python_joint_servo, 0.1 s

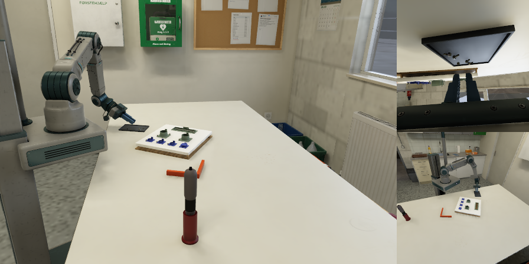R joints -51 63 5 97 -66 70 -20, 477 263 49, 52 -69 -51, 80 60 0, 11. Torso joints 546. Base. Camera -253 -1186 569, 60 72 -34, 77 -64 2
arm.servo_j([-0.881, 1.094, 0.079, 1.688, -1.158, 1.223, -0.346])
arm.gripper.move(0.011)
torso.move(0.546)
base.move(0.000, 0.000, 0.000)

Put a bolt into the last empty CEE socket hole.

arm.servo_j([-0.907, 1.118, 0.077, 1.681, -1.148, 1.250, -0.322])
